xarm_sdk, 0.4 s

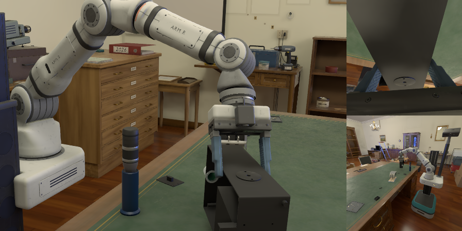R -195 -706 180, -44 -24 -87, 53 -85 -3, 79. Base. Camera -927 -875 461, 89 38 -24, 40 -92 3
arm.set_servo_cartesian([-195.2, -706.4, 180.4, -177.8, 30.0, 32.9])
arm.set_gripper_position(610)
base.move(0.0, 0.0, 0.0)

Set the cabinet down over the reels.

arm.set_servo_cartesian([-135.9, -676.2, 215.6, -177.9, 30.0, 32.4])
arm.set_gripper_position(534)
base.move(-0.1, 0.0, 0.0)
